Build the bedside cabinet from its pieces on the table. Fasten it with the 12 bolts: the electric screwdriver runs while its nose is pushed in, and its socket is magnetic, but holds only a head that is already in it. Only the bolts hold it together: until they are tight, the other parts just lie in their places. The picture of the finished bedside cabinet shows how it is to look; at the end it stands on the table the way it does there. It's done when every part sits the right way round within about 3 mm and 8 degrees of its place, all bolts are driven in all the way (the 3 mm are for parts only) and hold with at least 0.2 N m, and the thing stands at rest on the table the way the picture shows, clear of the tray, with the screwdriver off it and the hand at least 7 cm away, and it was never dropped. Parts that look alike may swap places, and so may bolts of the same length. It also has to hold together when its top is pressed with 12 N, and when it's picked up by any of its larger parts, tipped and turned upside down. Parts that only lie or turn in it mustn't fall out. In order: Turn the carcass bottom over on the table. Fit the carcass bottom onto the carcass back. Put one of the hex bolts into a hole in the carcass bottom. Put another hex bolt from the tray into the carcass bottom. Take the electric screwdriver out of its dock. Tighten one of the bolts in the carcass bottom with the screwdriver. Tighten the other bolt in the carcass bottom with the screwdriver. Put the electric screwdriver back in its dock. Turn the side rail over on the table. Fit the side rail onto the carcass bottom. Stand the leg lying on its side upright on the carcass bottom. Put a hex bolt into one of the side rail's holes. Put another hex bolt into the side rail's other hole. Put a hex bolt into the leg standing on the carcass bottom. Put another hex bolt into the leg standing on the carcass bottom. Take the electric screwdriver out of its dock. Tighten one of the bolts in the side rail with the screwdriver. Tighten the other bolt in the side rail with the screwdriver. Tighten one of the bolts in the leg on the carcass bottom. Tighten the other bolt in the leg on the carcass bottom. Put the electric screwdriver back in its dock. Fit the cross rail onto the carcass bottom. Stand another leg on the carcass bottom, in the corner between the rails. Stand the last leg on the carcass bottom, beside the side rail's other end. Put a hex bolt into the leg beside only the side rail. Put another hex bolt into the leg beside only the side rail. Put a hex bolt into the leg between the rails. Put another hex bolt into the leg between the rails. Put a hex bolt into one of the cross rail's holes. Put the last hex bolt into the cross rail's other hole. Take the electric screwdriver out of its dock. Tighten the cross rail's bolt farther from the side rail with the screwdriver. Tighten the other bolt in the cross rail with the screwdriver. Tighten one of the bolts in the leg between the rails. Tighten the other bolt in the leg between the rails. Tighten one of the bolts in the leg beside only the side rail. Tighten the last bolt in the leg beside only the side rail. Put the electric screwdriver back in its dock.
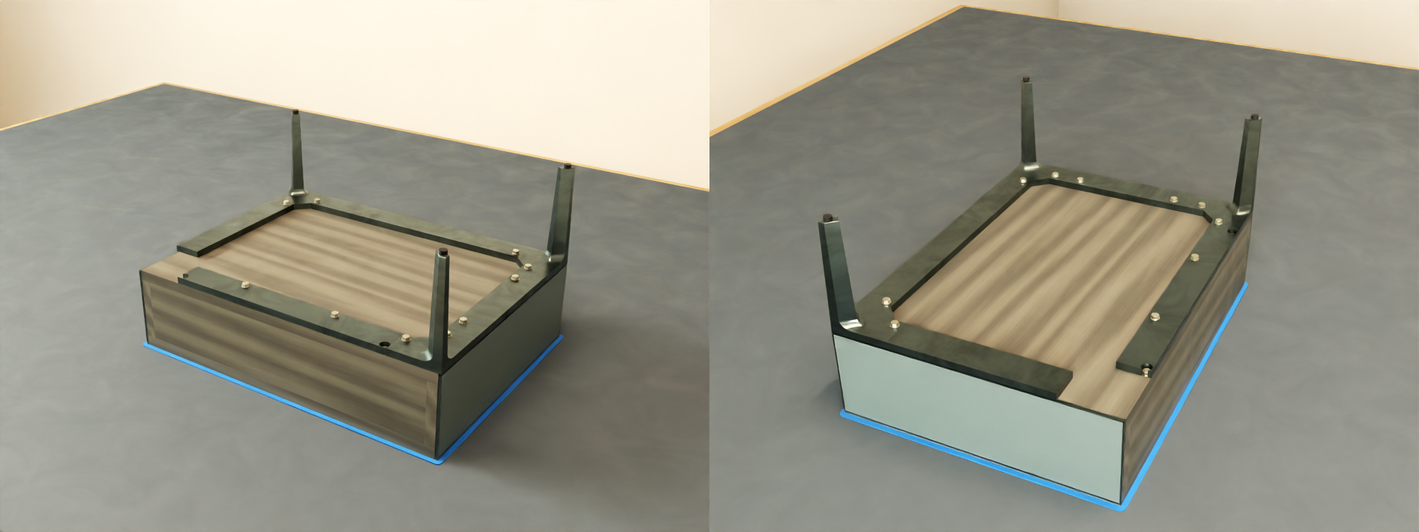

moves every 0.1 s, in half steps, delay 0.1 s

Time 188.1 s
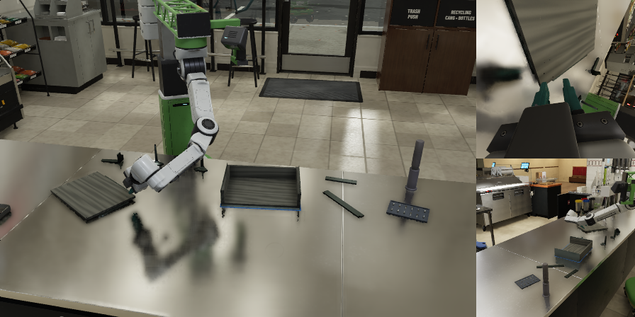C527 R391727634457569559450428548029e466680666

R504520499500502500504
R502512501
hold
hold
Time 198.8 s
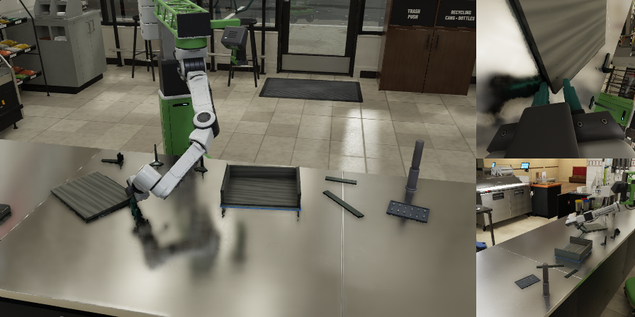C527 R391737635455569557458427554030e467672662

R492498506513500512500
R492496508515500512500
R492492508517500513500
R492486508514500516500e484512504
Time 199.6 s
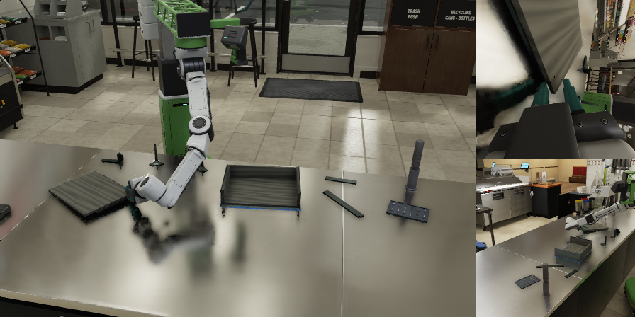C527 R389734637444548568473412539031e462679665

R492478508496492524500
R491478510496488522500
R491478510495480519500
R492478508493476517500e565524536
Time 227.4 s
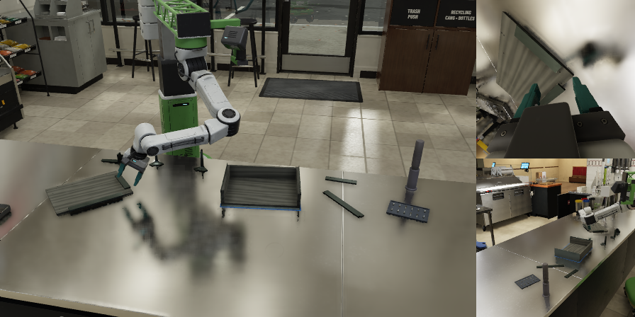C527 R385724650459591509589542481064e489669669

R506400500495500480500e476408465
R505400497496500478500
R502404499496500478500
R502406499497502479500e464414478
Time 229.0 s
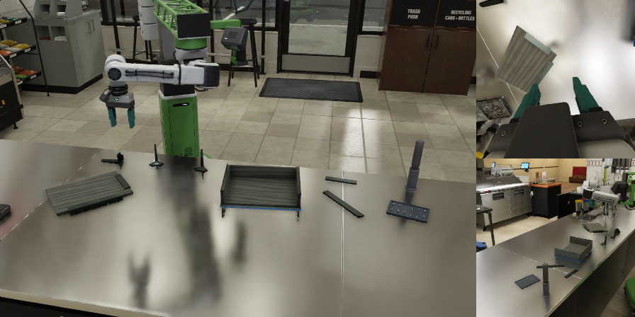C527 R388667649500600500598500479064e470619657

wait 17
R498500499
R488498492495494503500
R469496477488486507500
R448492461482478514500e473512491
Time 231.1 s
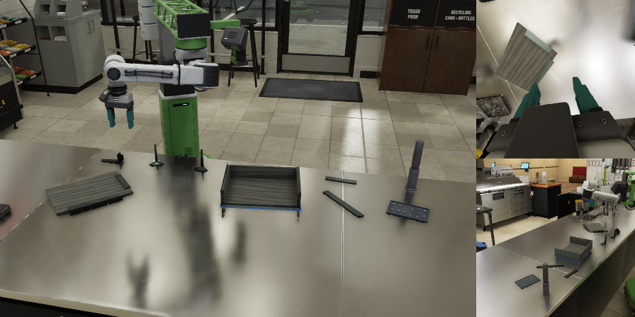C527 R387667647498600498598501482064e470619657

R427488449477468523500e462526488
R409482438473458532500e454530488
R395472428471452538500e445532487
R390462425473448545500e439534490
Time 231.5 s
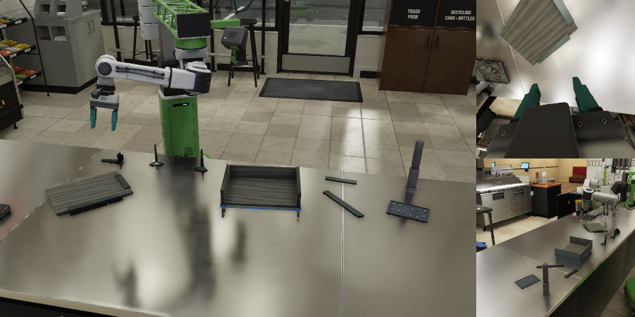C527 R370664635483596478598519507064e462624655

R390458425476444550500e438538494
R395454428480444553500e437540495
R406450433484448554500e440536498
R421456441488454551500e448534501
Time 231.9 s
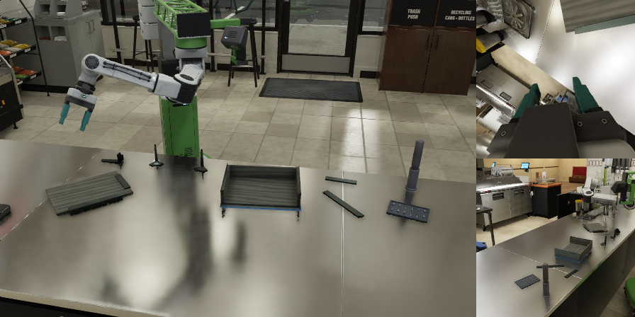C527 R347654619465581453575554538064e448631653

R436466452492462544500
R450468462493470535500e464522503
R467484475495480526500
R483490485498488516500
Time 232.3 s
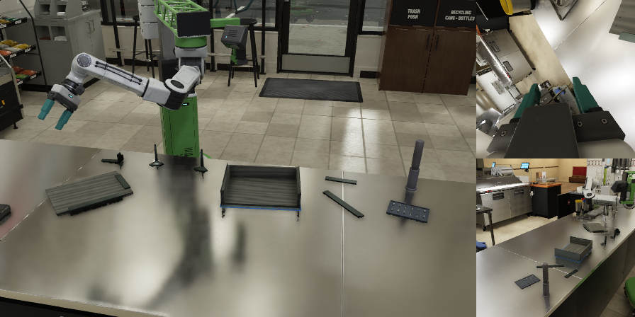C527 R334648610457567439544574550064e437637654

hold
R498498499
hold
hold
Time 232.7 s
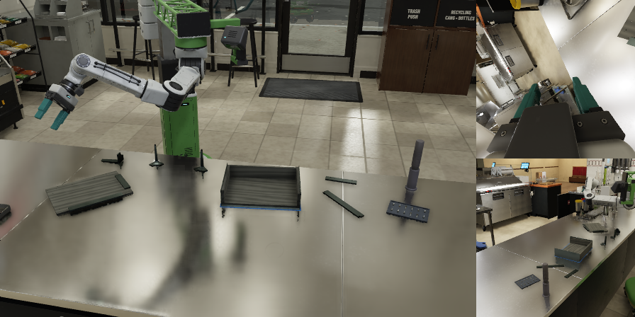C527 R333647608456565437539576551064e436638654

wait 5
R497496503499500502500
R494492507500498506500
R489486510502498509500e491510502
R484480512503498511500
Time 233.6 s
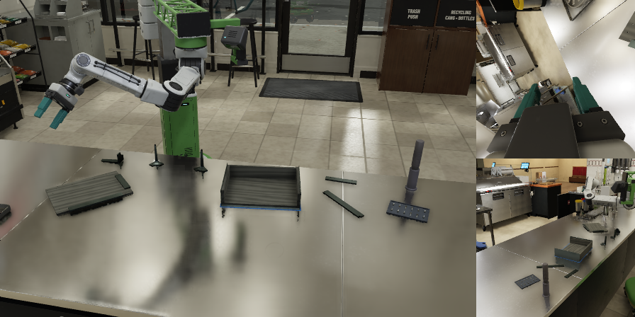C527 R332646609455563437536577552064e436638654

R479474515504496516500e482514504
R479470517505494520500
R476464520508494523500e478520504
R475456522509492527500e473524507
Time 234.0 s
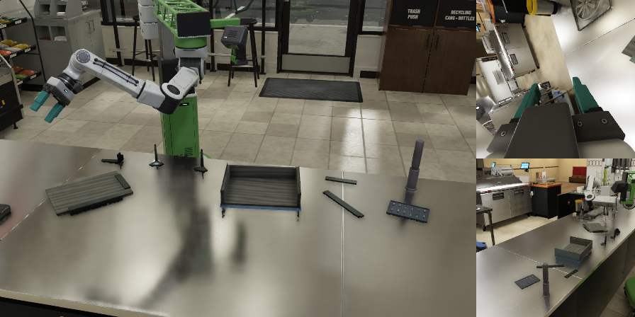C527 R327640613449560438525579556064e432641655

R478456521511490530500e471526509
R480452521512488532500e473526509
R483454518515488535500e468532510
R488448515519486538500e467532514
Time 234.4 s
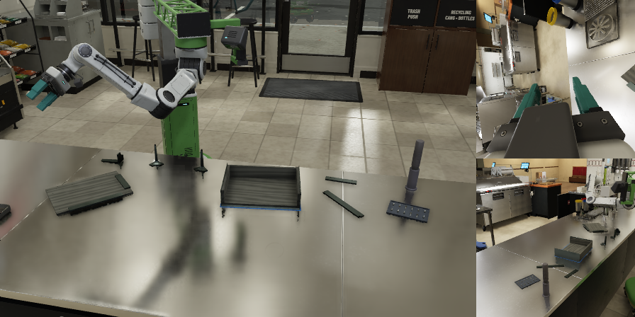C527 R323630617441553439502577564064e426647656

R495450511522484541500e467534516
R500454506523480544500e466538518
R508462500527478545500e463542521
R514466493530476543500e463542523
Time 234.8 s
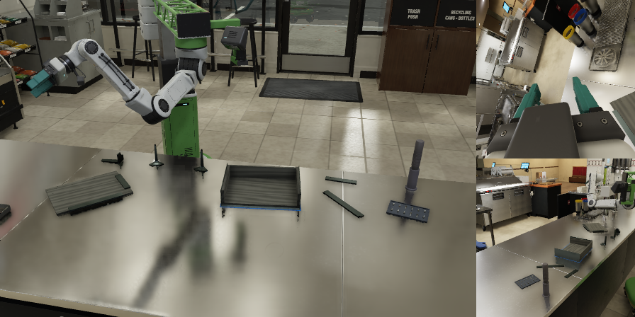C527 R322620619434543439471560574064e419654660

R523474483532474544500e464542526
R528476472532472544500e459538528
R527466462523470537500e450522532
R521452452509468527500e437502535
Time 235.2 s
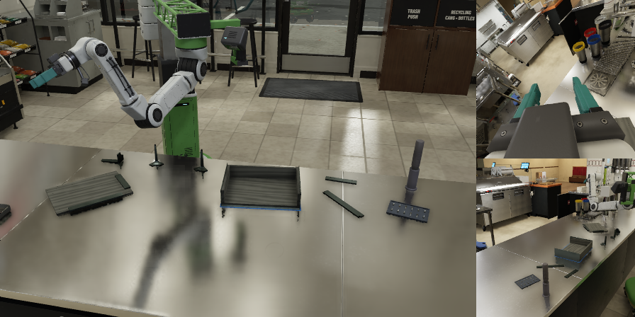C527 R327613614433536435441527576064e411663665

R515436450498468516500e428480537
R512434454493470504500e423466539
R511442459491470495500e422458543
R509454465494472492500e425456548
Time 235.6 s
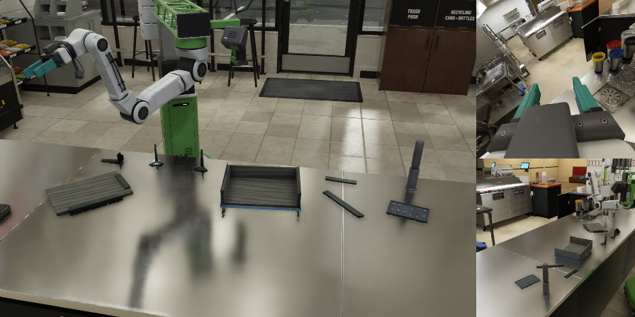C527 R331601604446530421423521561064e396659673

R512468472499474489500e430454554
R519482474504476486500e435454555
R536496473509476484500e442452553
R560512469517478484500e452450547
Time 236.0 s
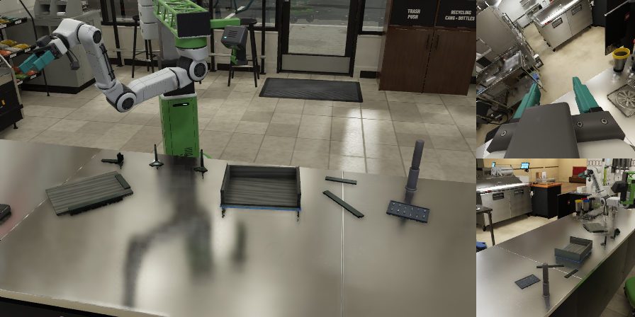C527 R335596597464535414415526546064e381650684

R579524467523480483500e465448536
R587544470527482484500e475450531
R582558479531486484500e480452528
R570570492533492484500e482452528
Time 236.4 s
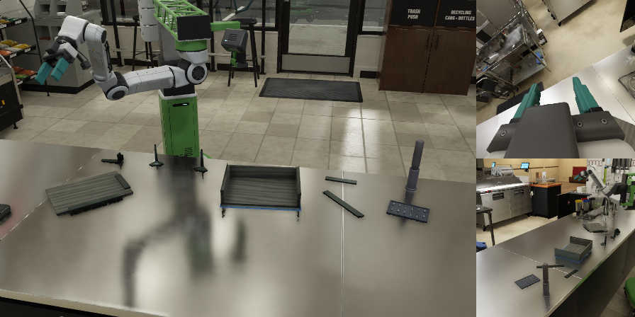C527 R351604590480554418412528539064e373640692

R555586502536498483500e484458527
R541588515538502481500e485456525
R528590526540506482500e487456525
R515596537540510484500e488462528
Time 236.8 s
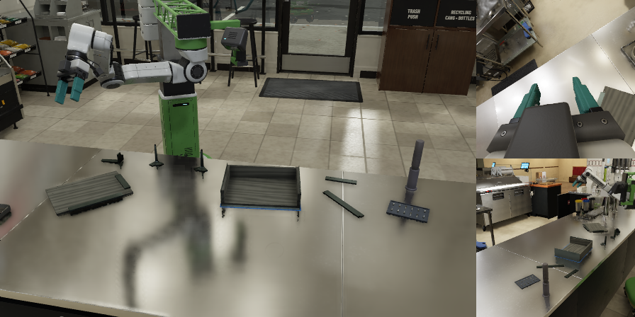C527 R362623591489576436416527547064e369631698

R508594546537514485500e491466527
R500584554537516485500e491466525
R495578559535518487500e492466523
R490574559532520488500e494472523
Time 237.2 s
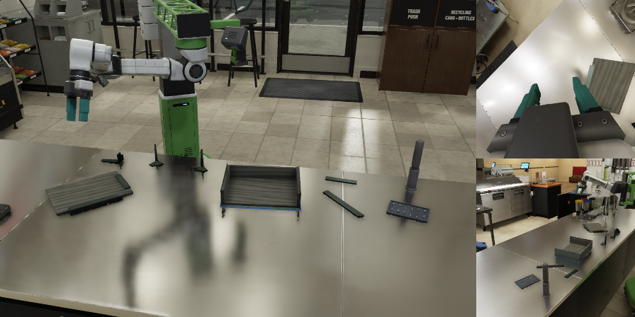C527 R363643602492592461424520562064e367623704

R488568561532520488500e497476520
R486554560528520489500e497476518
R487548557525518492500e497480518
R488542553522516494500e496484514
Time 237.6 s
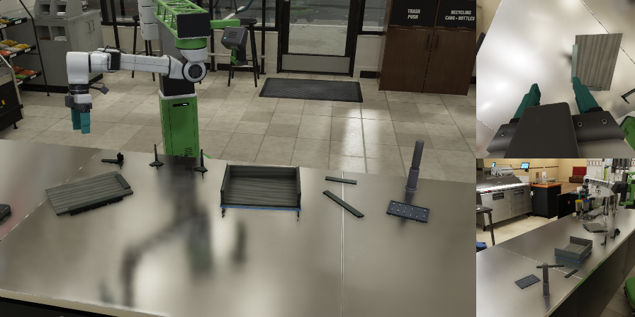C527 R360658615496598483436511576064e365618709

R489532547518516495500e497484512
R489528541516514494500e499488510
R491522533514510495500
R494514523509508498500e500492506
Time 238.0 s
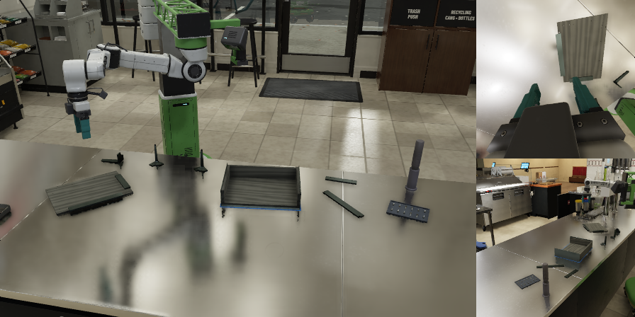C527 R358665624499600497445502584064e365615712

R498508514504506499500
R498502506502502499500
hold
hold
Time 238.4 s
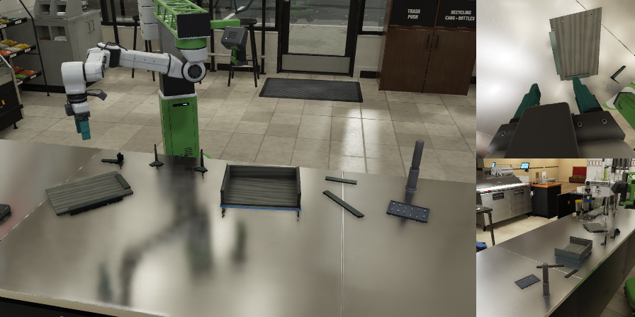C527 R357667627500600500448500585064e365614713

hold
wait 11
R502504501500500500503
R502520501
R499544502500500500497
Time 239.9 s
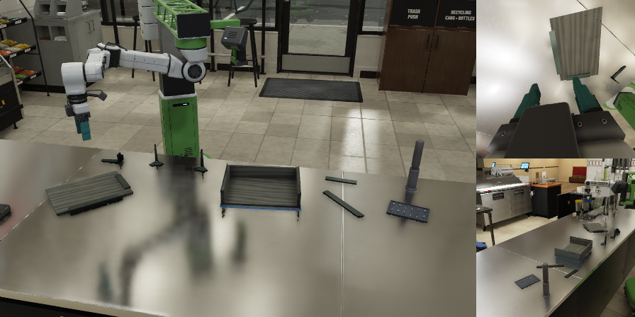C527 R358668627500600500448500585064e365614713

R500570500e491532504
R502590501500500500491
R499602502
R499608504500500500496e491556504
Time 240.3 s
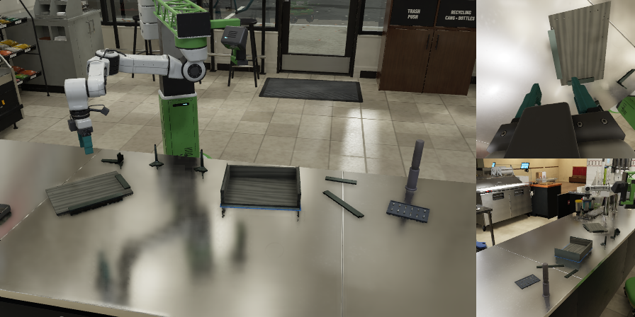C527 R358684627500600500448500585058e363621713

R499606504
R501606504
R504608507e497558503
R506602508498500501496
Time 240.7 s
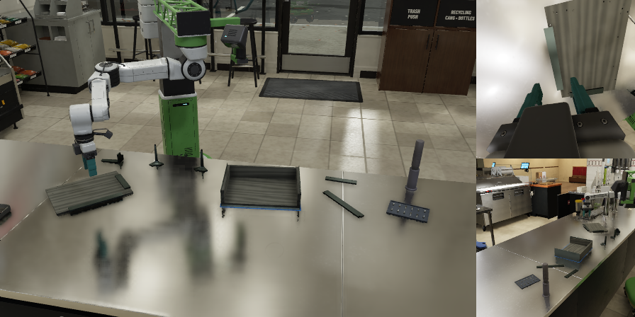C527 R358708628500600501448500585056e361634713

R503592503
R502578499e506542491
R502562501
R502542501
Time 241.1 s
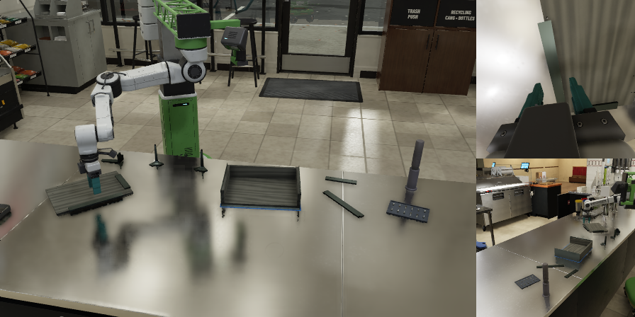C527 R358727628500600500448500585052e362646712

R499528502
R500514500
R500504500
R500500500
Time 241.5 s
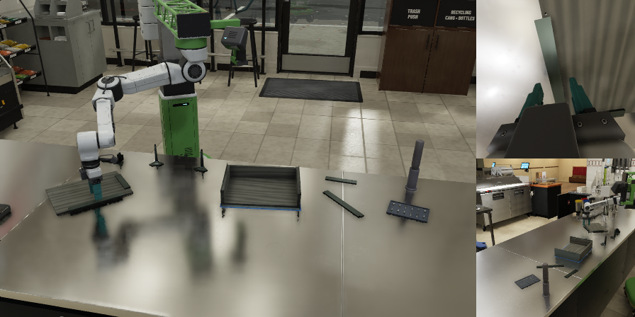C527 R358733629500600500448500585052e363650711

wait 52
R500502500500500500492
R500514500
R500526500500500500490
R500526500
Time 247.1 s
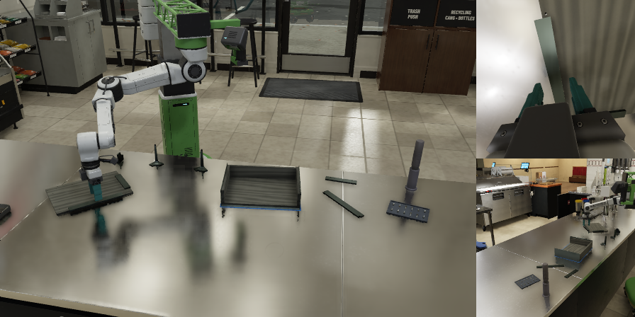C527 R358734628500600500448500585052e363651711

R500522500
R501516498
R503510497
R502504499
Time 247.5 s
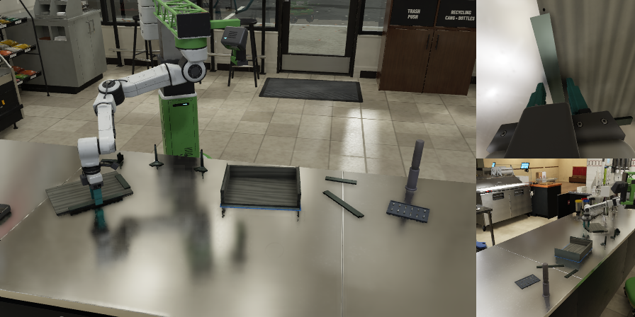C527 R358739628500600500448500585042e364654711

hold
R500500500500500500460
R500500500500500500460
R500500500500500500460
hold
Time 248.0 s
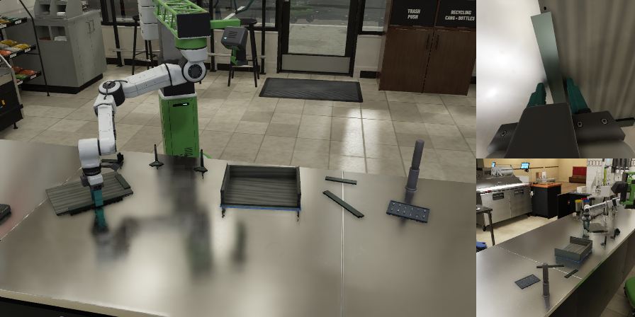C527 R359740628500600500448500585042e364654710

R500500500500500500466
hold
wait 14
R502498499
R502488499494500498500
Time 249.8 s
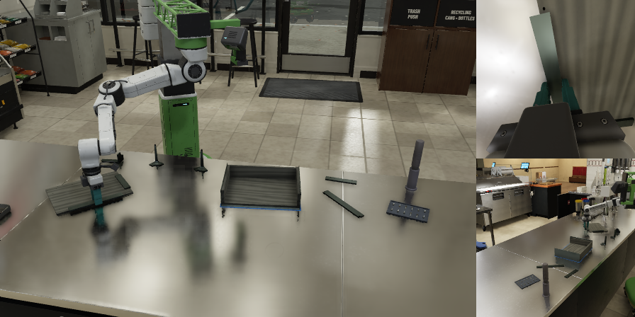C527 R358740628500600500448500585025e364654710

R500476500489500495500e487486524
R495462503482502491500
R495450505478502488500
R494446509477500486500
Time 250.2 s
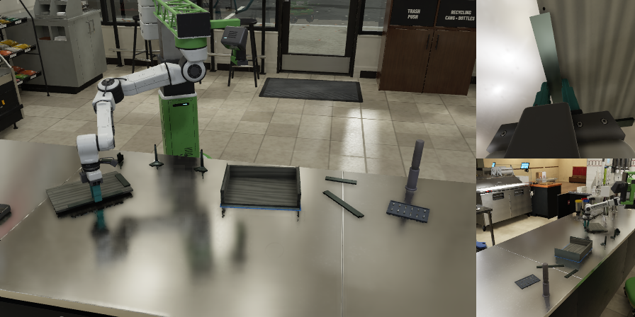C527 R359735628504600493448508585025e362652715

R493446511475500485500
R492448514477500486500
R491446516475500485500e488498567
R488448520475500485500
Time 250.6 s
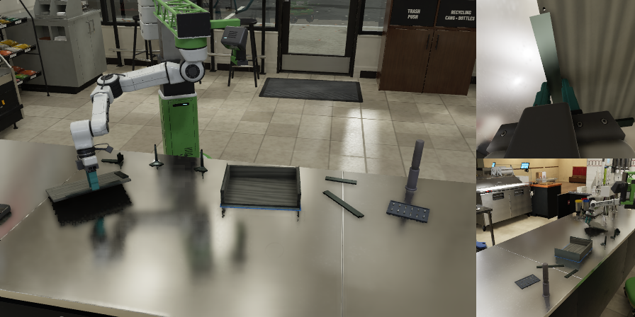C527 R357724631515596475450529582025e358652730

R486450521475500485500
R486452523476500487500
R485450525476500487500
R483452526475500485500e503514559
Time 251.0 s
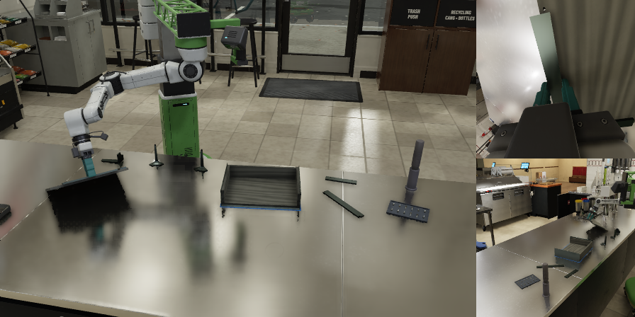C527 R355713635525587458454549574025e357654744

R482454528475500485500
R479458532476502487500
R479460534476500487500
R478462536476500487500
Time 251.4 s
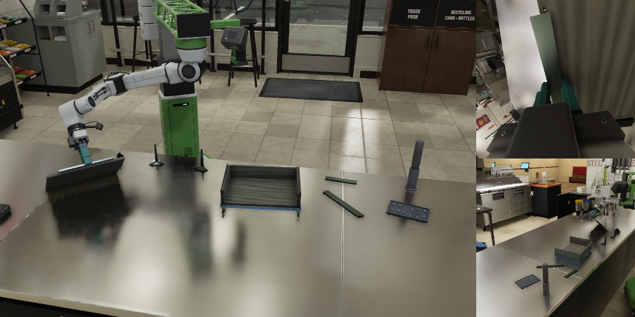C527 R351703641535574442461568563025e358659757

R477466537477500486500
R477470539477500486500e519530538
R476470541476500487500
R477472539478500488500
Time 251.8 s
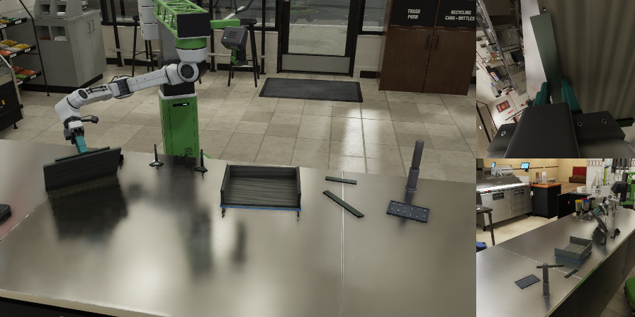C527 R346696649542557430470582549025e362666766

R480470534480500488500
R488468522488500492500
R493464511
R497470503498500499500e495482505
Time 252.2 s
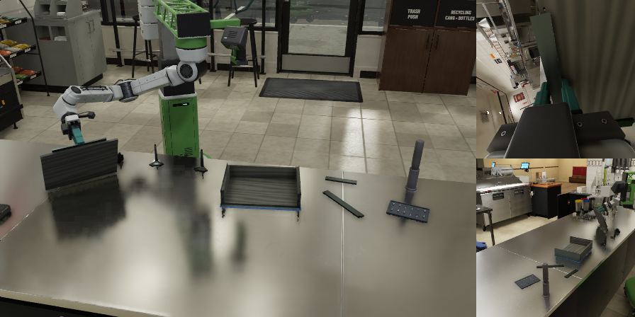C527 R342690656547543423477590536025e365672770

R499478502
R500488500
R500494500501500502500
hold
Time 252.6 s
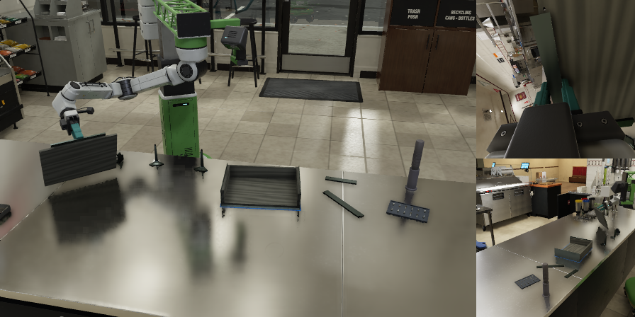C527 R342685657547542422478591536025e365669771

hold
hold
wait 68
R499488502
R501474504
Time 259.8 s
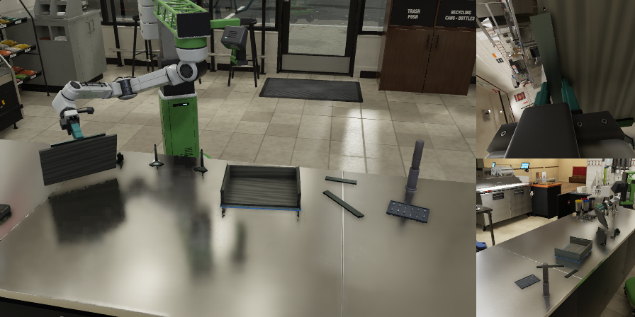C527 R342685656547543422477590536025e365669771

R506462502
R514456493
R532458482500502500500
R555464471500504500500e497484512
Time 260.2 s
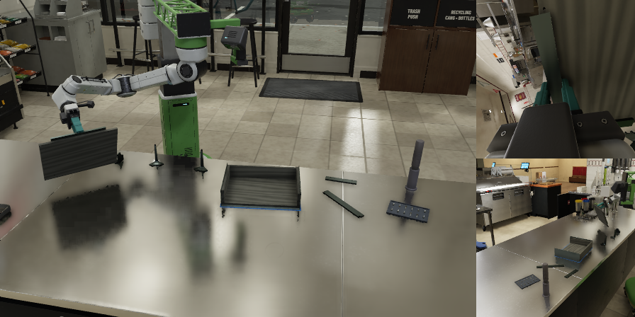C527 R344678656546543422478590536025e364666772

R569470467500506500500
R573472468501506498500
R575472468501504498500e497480505
R577472467500504500500
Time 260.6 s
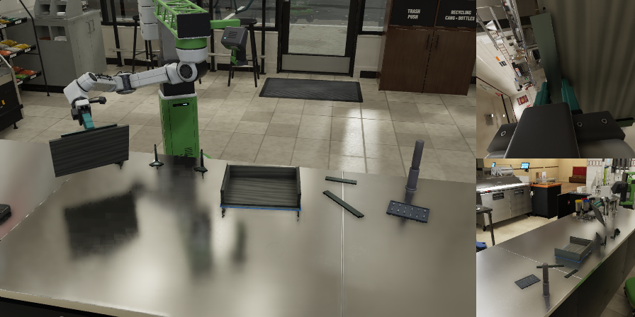C527 R359672648543543420480591538025e363663774

R578470463500504500500
R579468459500504500500e486462484
R574470462500504500500
R567472468501504498500
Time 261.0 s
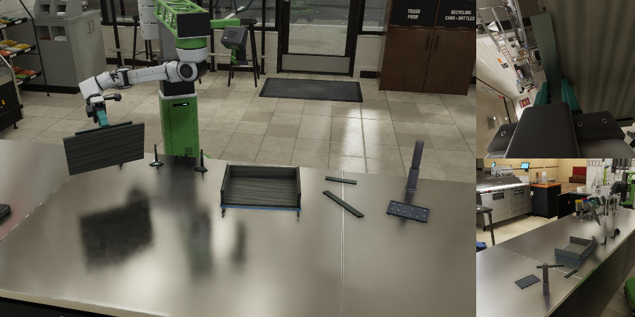C527 R376665640541542419482591538025e361657772

R555476473501504498500e487466480
R541482480
R529486485
R520490489500502500500
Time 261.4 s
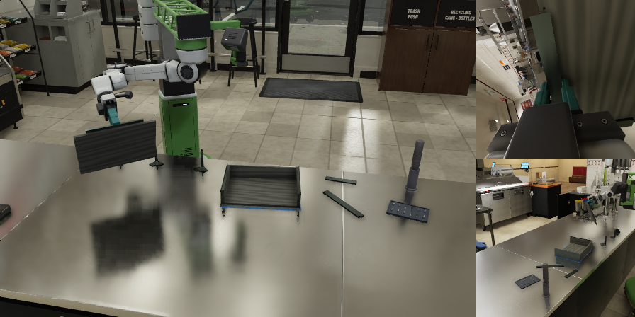C527 R387661634539542418484591539025e359650768

R512494495
hold
hold
hold
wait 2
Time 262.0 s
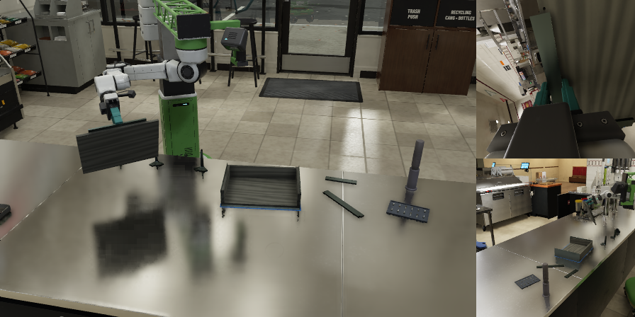C527 R389660633539542418485591539025e358649766

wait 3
B500502499
B501506498
B502511497
B502516495
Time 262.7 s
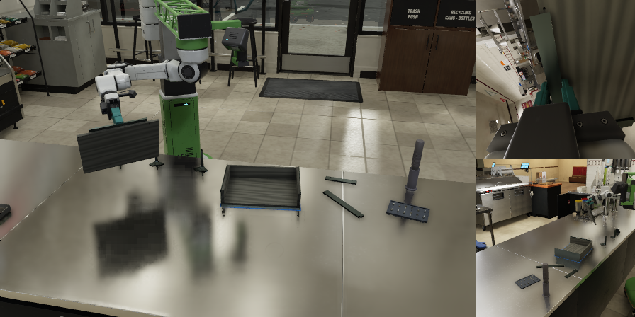C527 R390660634538542418485591539025e359649767

B503521493
B504526492
B505530490
B505535489
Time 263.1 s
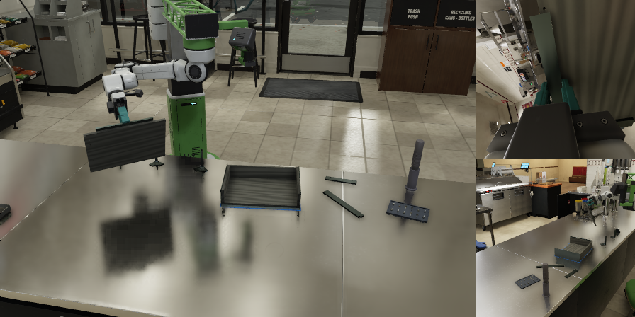C527 R396661636537542417486591540025e367649770

B506539488
B507543486
B507547485
B508551484
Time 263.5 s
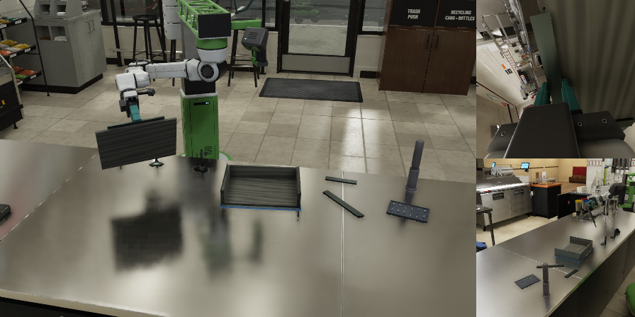C527 R407661640533542415488591540025e382649774

B509554483
B509557482
B509560480
B510562480
